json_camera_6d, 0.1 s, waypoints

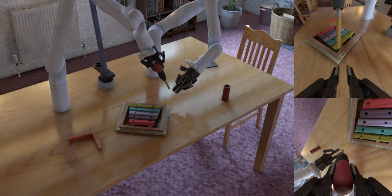R 56 -164 1793, 39 64 67, -92 27 28, 35. L 172 -53 1955, -70 71 2, -48 -49 73, 18. Camera 1126, 2 -83 -55
{"right": {"position": [0.056, -0.164, 1.793], "rotation": [-0.001, 0.725, -0.688, -0.922, 0.266, 0.281], "gripper": 0.035}, "left": {"position": [0.172, -0.053, 1.955], "rotation": [-0.527, -0.504, -0.685, -0.477, -0.491, 0.729], "gripper": 0.018}}

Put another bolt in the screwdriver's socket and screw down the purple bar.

{"right": {"position": [0.045, -0.150, 1.758], "rotation": [-0.008, 0.708, -0.706, -0.938, 0.240, 0.251], "gripper": 0.000}, "left": {"position": [0.157, -0.036, 1.928], "rotation": [-0.527, -0.504, -0.684, -0.476, -0.492, 0.729], "gripper": 0.008}}
